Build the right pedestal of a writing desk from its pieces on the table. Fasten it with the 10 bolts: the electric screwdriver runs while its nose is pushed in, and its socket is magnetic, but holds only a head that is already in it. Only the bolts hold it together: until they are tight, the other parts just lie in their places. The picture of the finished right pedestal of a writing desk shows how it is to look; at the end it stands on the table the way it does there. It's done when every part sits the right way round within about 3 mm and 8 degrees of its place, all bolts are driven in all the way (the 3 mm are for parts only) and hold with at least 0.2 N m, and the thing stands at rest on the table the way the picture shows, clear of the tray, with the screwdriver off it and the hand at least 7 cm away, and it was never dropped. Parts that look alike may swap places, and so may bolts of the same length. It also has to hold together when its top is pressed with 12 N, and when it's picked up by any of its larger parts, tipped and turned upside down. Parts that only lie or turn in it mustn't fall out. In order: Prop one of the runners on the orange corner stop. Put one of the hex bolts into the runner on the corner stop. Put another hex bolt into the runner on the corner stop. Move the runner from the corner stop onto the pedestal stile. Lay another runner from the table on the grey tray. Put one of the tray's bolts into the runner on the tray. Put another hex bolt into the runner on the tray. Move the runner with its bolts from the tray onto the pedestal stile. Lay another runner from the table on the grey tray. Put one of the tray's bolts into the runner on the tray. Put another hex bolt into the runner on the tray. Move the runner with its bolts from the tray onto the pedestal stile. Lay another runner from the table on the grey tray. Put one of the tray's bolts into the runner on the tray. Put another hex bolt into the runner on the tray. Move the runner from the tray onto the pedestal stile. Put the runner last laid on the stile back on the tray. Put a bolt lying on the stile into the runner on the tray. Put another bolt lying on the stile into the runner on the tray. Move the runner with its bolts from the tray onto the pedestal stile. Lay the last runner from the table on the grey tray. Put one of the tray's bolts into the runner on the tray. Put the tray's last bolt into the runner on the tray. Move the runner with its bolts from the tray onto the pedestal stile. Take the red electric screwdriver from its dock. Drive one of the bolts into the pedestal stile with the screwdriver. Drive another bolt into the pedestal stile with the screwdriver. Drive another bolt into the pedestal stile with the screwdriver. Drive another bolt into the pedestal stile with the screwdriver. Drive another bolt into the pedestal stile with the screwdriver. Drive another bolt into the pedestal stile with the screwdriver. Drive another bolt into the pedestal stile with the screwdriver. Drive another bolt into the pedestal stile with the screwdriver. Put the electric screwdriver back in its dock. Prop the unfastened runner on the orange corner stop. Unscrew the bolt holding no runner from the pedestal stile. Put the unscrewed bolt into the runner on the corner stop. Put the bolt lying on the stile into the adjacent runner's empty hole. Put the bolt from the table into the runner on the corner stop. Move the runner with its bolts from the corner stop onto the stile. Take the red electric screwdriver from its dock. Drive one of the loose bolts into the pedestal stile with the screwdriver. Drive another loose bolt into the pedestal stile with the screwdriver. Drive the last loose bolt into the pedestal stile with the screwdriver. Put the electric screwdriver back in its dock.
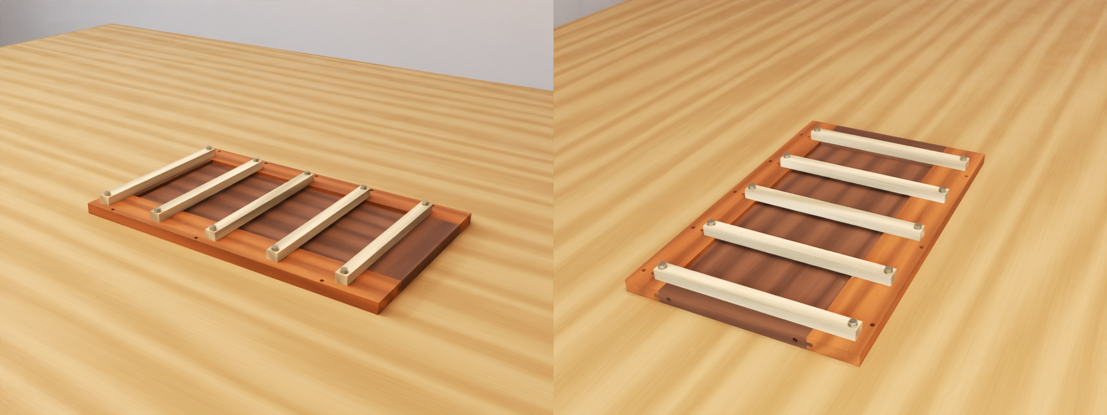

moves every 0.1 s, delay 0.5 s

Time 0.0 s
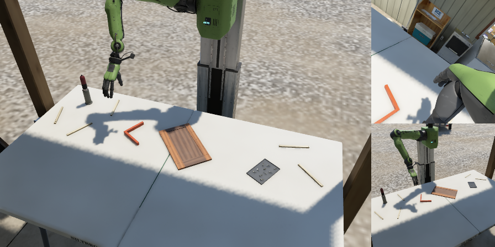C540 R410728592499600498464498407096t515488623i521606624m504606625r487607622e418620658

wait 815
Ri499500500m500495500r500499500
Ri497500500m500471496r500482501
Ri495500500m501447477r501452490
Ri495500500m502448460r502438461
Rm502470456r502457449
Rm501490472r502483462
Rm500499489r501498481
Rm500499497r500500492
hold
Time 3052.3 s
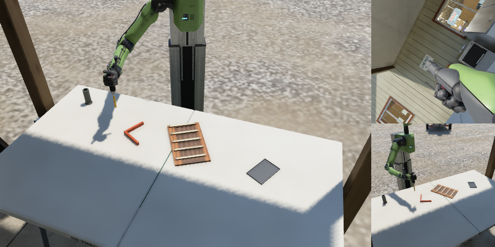C540 R421709583570485431429487431000t566595580i522536566m505532560r489531562e409721705

B496500525
B496500525
B496500525
R499500501 B496500524
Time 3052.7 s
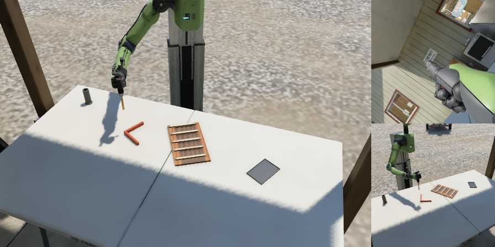C540 R433709578575485436434487426000t566595580i522536566m505532560r489531562e412721700

Rr500502495 B496500524
R499499501 B496500524
B496500523
R500499501 B496500522
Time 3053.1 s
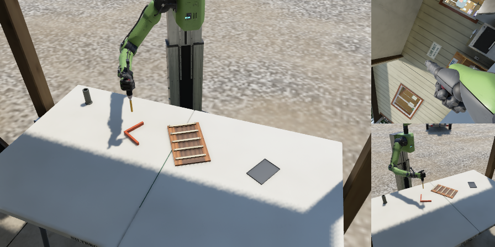C540 R444709575580485441440487421000t566595580i522536566m505532560r489531562e415721696

R499499501 B496500522
B496500522
B497500522
R499500501 B497500521
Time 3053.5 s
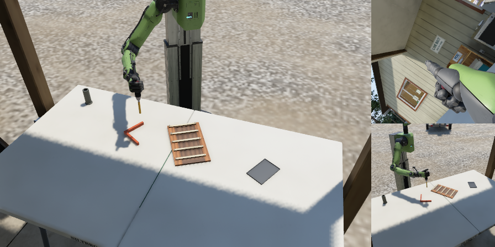C540 R457709573584485448446487417000t566595580i522536566m505532560r489531561e419721690

R499500500 B497500520
R498499500 B496500520
Ri500502495 B496500519
R499499501 B497500518
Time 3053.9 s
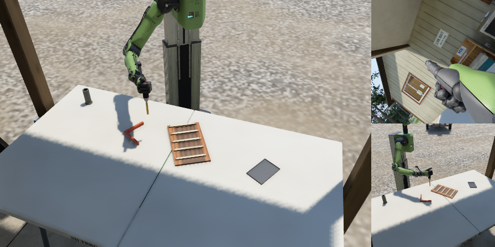C540 R468709571587485454452487413000t566595580i522536566m505532560r489531561e422721685

R499499501 B498500517
R499499500 B497500517
R498500500 B497500516
B497500515
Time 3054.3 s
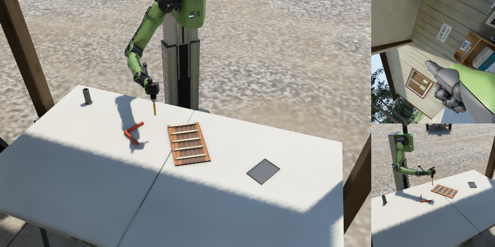C540 R478709571590485459457487410000t566595580i522536566m505532560r489531561e425720682

R498499501500500501500 B498500514
R498499500 B498500514
R498500500501500501500 B498500513
R498500500 B498500512
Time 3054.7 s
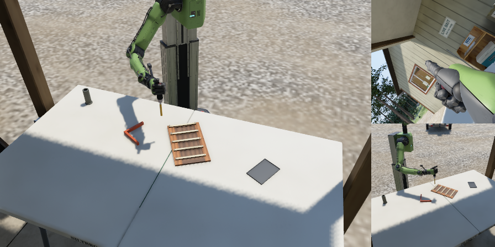C540 R486709570592485464462487408000t566595580i522536566m505532560r489531561e428720679

R498499500 B498500510
R498498500 B498500509
R498499500 B499500509
R498500500 B499500508
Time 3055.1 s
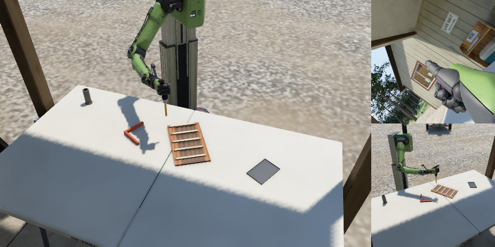C540 R492709570594485468466487407000t566595580i522536566m505532560r489531561e430720676

R498500500 B499500507
R498499500500500501500 B499500506
R498499500 B499500505
R498499500 B499500504
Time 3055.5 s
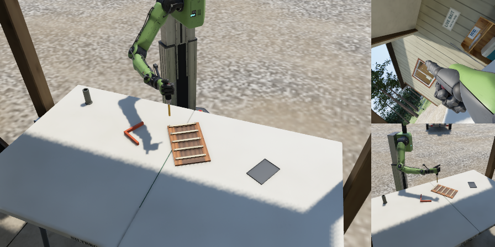C540 R496709570595486471469487406000t566595580i522536566m505532560r489531561e431719675

R498499500 B499500503
R498499500
R498499500 B500500501
R498499500500500501500
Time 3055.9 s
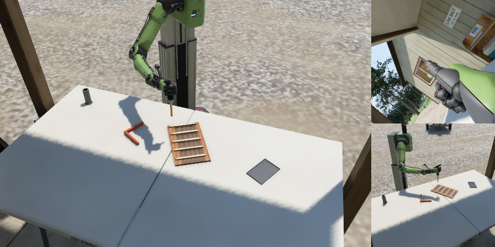C540 R498709570595486472471487405000t566595580i522536566m505532560r489531561e432719674

R498500500
R498500500
hold
hold
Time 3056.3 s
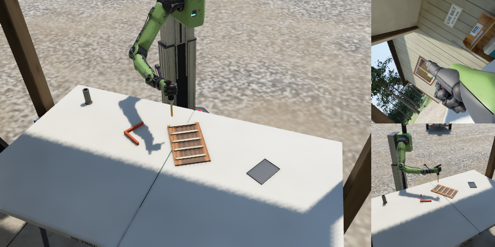C540 R499709570595486473471487405000t566595580i522536566m505532560r489531561e432718673

hold
hold
hold
hold
